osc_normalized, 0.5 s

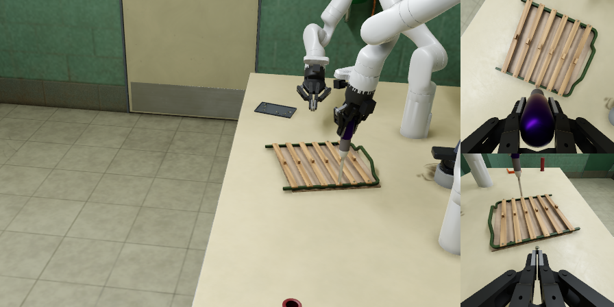R 438 -270 114, 0 83 -56, 100 0 0, 2. L 355 104 209, 13 -16 -98, -80 -60 0, 36. Camera 543 1535 884, 9 -87 -48, -99 -12 3

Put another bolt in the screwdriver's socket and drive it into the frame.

[0.000, 0.000, 0.000, 0.000, 0.000, 0.000, 1.00, -0.001, -0.004, -0.022, 0.000, 0.000, 0.000, 1.00]
